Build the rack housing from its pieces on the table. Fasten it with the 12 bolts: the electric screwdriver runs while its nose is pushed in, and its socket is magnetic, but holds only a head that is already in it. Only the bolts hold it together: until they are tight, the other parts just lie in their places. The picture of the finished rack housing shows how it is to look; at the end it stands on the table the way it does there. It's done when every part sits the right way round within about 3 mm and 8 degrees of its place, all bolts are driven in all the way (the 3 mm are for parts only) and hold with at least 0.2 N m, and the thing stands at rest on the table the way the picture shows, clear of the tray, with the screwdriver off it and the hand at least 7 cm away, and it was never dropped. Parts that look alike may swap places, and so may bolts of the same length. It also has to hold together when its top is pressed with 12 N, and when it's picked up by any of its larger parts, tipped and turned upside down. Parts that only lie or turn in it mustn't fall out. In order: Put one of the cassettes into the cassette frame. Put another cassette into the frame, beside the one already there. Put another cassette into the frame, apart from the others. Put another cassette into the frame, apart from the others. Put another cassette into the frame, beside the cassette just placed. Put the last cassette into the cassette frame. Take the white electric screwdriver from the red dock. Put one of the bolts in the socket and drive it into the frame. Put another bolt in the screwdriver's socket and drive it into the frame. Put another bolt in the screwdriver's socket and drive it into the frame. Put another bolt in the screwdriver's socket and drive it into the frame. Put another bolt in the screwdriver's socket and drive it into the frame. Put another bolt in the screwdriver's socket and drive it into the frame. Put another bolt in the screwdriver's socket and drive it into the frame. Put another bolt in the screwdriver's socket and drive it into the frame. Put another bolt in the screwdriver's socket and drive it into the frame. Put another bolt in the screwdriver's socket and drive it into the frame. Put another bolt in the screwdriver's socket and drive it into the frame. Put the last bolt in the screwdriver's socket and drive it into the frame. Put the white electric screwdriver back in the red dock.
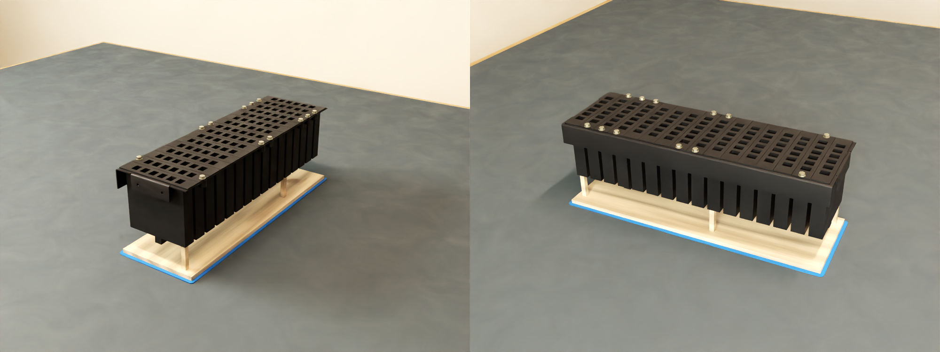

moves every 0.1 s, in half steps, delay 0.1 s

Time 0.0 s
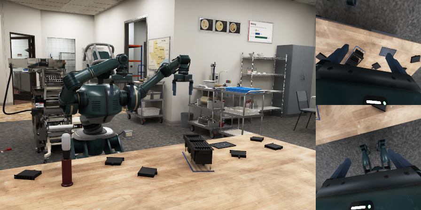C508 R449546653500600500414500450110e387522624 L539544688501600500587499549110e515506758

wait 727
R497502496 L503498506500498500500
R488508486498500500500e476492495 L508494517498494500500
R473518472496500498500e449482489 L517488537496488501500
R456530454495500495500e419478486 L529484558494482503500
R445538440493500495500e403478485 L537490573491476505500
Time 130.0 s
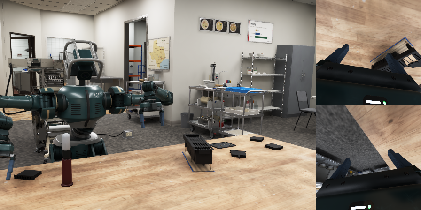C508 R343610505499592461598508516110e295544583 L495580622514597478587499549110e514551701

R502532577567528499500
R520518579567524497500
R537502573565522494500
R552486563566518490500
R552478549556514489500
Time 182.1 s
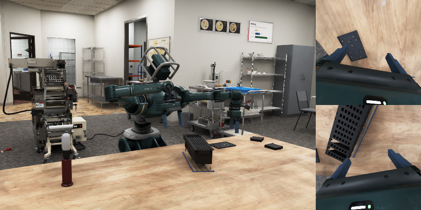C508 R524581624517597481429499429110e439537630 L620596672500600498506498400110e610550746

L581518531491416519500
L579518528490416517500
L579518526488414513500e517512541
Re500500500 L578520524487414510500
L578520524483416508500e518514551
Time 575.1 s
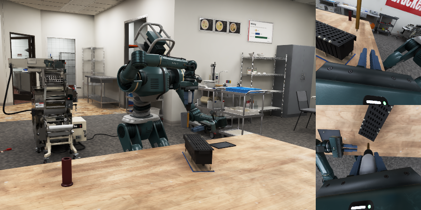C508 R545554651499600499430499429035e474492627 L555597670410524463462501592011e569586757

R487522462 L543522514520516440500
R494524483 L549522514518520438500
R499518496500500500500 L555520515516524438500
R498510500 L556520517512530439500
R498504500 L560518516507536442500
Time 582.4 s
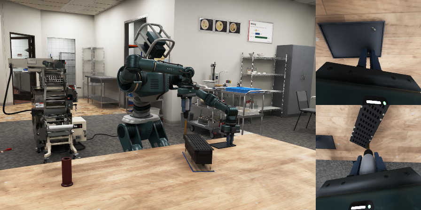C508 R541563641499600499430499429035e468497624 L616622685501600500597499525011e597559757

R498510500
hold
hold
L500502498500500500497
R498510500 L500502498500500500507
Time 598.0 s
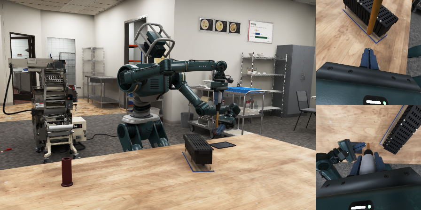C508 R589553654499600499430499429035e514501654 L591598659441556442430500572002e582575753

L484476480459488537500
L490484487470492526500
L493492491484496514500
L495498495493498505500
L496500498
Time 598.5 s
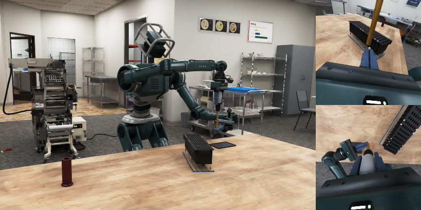C508 R589553654499600499430499429035e514501654 L587593655436522426424501565002e573582754

hold
hold
hold
hold
L500500500
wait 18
R498500502
R498502502
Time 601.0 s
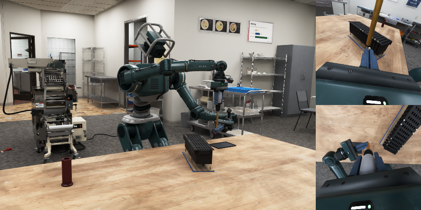C508 R589553654499600499430499429035e514501654 L587593655437521426424501565002e573582754

R496504501e496494498
R494504503
R496502503
R498504502
R500504502
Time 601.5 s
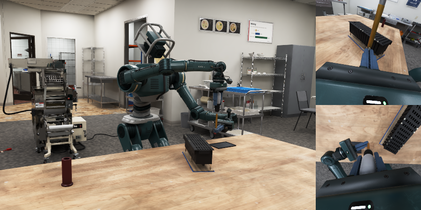C508 R587554655499600499430499429035e513500653 L587593655437521426424501565002e573582754

R500504502
R500506502
R498508500
R500508500
R500510500 L500496500498500502500
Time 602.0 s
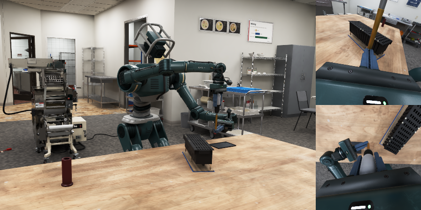C508 R587556655499600499430499429035e512501652 L587594655437522426424501565002e573582754

R500510502 L500494500496500503500
R500510502 L500494498491500507500
R500510500 L498492498487500510500
R498510500 L498492498484500512500
L498494498484500514500
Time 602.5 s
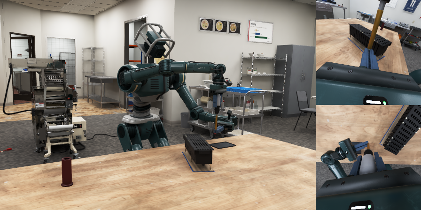C508 R587557655499600499430499429035e512501652 L587593655436514425424501565003e572582753

R500508502 L500494498484500514500
L498494498486500512500
L498494498489500509500
R500504502
hold
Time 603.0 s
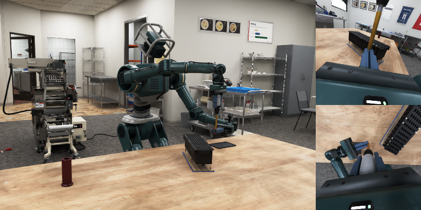C508 R587557655499600499430499429035e512501652 L587593654435499424424501565003e570582750

R500502502
R500502500
R500502500
R500502502
R500502502
hold
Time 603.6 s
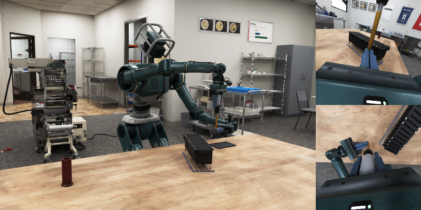C508 R587556655499600499430499429035e512501652 L587593654435499424424501565002e570582750

hold
hold
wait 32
R500500500
hold
R500498502
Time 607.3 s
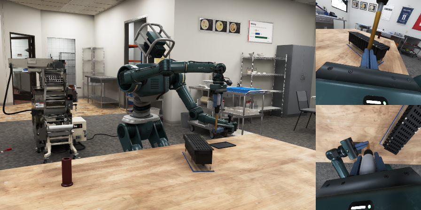C508 R587556655499600499430499429035e513501652 L587593654435499424424501565002e570582750

R500496502 L500500500500500502507
hold
hold
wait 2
R500494500
R500488500
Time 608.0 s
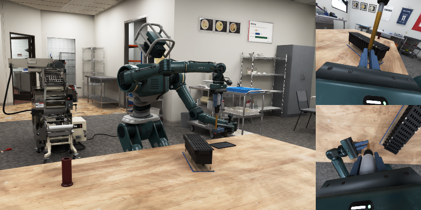C508 R587556656499600499430499429035e513501652 L587593654435498424424501565007e570582750

R500480500 L502502502
R500476500 L503504506500500498540
R500480500 L507506511507500493540
R500486502 L508508517516502486540
R500492500 L509508523527504475540
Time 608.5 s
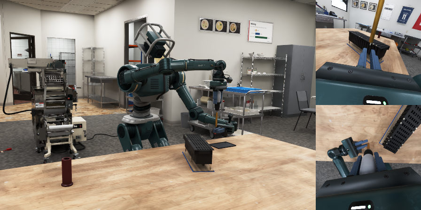C508 R587552655499600499430499429035e513499653 L588594655435501424424501565016e571582751

L510508530539508465540
R498498500 L512504534546510458540
L513502538546512454540
L512502544545516451540
L516500548545520451540
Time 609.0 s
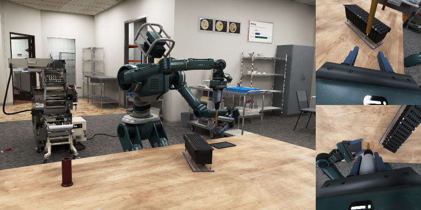C508 R587551656499600499430499429035e513499653 L591595664438548438430501571061e580579759

L520496551543526451540
L521492555537530450500
L523488559533534450500
L524484562529540449500e547440512
L528480564523550450500e560420532
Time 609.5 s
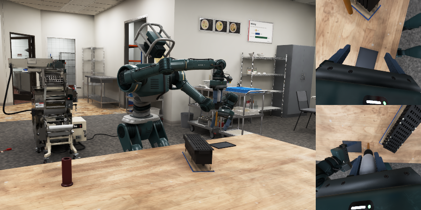C508 R587551655499600499430499429035e512499653 L596594678462590477450501587106e591567759

L531480571516556452500e555424541
L529478572510564457500e544432552
L529474570503570462500
L529472568498576467500e521458575
L528474566496580471500
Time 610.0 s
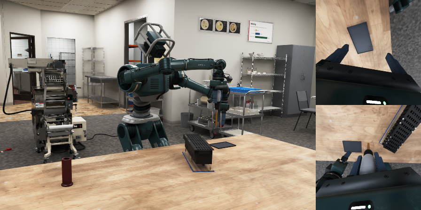C508 R587551655499600499430499429035e512499653 L604587697501600499504501600110e604549772

L525474560491578475500
L520478551490572481500
L515482538494554487500
L509488523495534491500
L505494509497516496500
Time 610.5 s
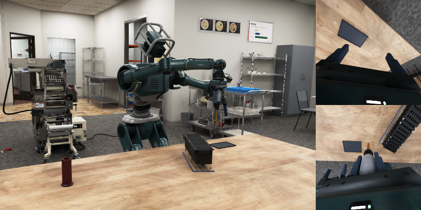C508 R587551656499600499430499429035e512499653 L609581712518597485566499575110e605540795

L502500502
hold
hold
hold
B500500502
B501504512
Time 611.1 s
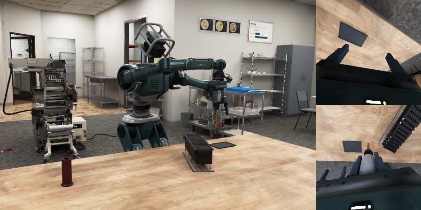C508 R587551656499600499430499429035e512499653 L610581713519597482571499570110e604539798

B503509529
B505514546
B506516555
B506516555
B505514547
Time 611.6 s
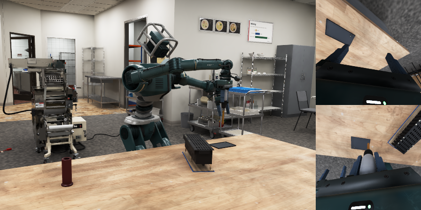C508 R603551672499600499439499421035e529499660 L618581732521597485562499579110e602539815

B503509531
B501503512
hold
hold
hold
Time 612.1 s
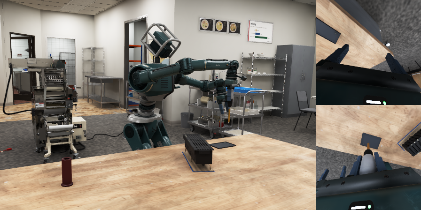C508 R613551686499600499447499415035e541499667 L622581747523597487554499584110e598539829

hold
hold
hold
hold
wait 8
R497498494 L499502496500506500460
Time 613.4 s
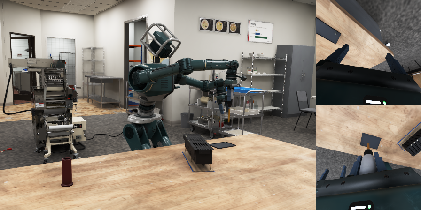C508 R613551686499600499447499415035e541499666 L622581747523597487554499584110e598539828

R492500481 L496508487502518502460
R483500463 L491518475504538502460
R473500442 L487526460503562504460
R465500425 L482534449505580505460
R461500414e458492438 L481538445508586503460
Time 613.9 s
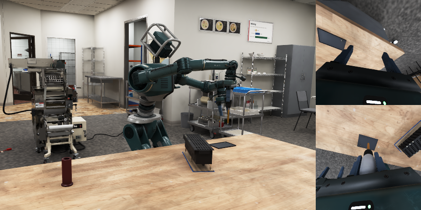C508 R610551678499600499447499415035e537498659 L620584741516597483576499565081e600541825

R459500412 L481538443508590503460
R461498412 L483538443508592501460
R461498410 L483540445508592499460
R459498410e455498456 L481540447508594497460
R459498412 L483538447508594497464
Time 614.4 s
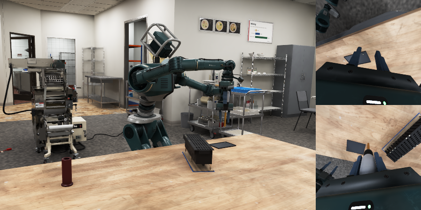C508 R599552653499600499447499415035e525498643 L615595726499599485599499486036e604546809

R460498416 L485536446507592495500
R461502414 L487538446507592493500
R461502412e463504473 L487536448505592493500e501498430
R459502410 L487536448503590492500
R459500410 L489538446501590490500
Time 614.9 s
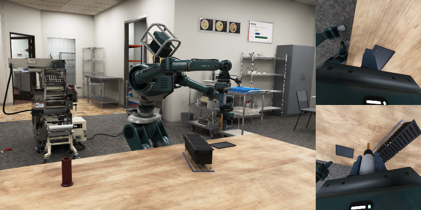C508 R588552629499600499447499415035e514499633 L611606712494600496551500414000e605548788

R459502410 L490540452501580492500
R459502410e478506485 L492538465501558494500
R461502412 L497532479499536496500
R461500414 L499524492
R460502416 L498516498
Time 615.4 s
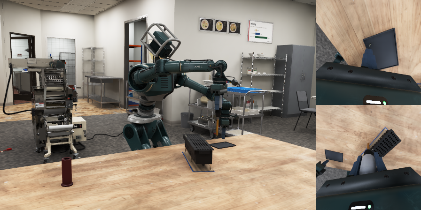C508 R578553604499600500447499415035e507502628 L609616701499600500491500400000e602549774

R460500416 L498506500500500500500
R465506427
R477514447
R488520468
R496520487
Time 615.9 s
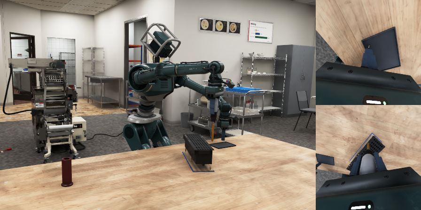C508 R568555583499600500447500415035e508506628 L609618701499600499489499401000e602550774

R500514498
R500508500
hold
R500500500
hold
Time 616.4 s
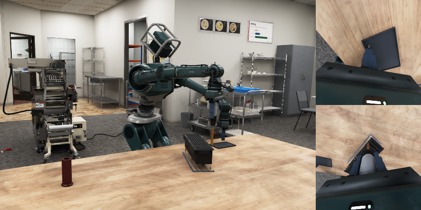C508 R568559582499600499447499415035e509508628 L609618701499600499489499401000e602550774

hold
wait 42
L502500500
R500500500 L504502501
R500502500 L508504501
R502504500 L510508503
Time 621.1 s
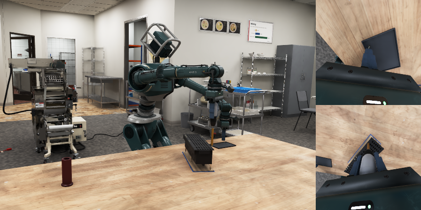C508 R568560582499600499447499415035e509509628 L609618701499600499489499401000e602550774

R502504500 L512510504498500500500
R500504500 L512510502
R500502500 L508506501
R500502500 L502504500
L500504500
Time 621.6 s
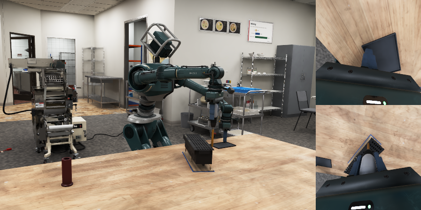C508 R568561581499600499447499415035e510509628 L612621701499600499489498401000e601551774

R500500502 L500504498
R500500500 L501504496
L499504494
L499504492
L499504492
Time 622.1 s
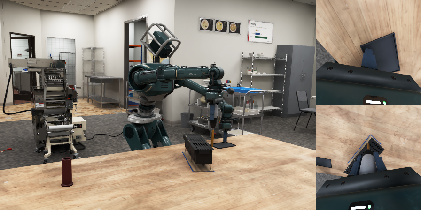C508 R568561581499600499447499415035e510510628 L612621700499600498489498401000e601551773

L499504490
L499504490
L499504490
L499504492
L499502494
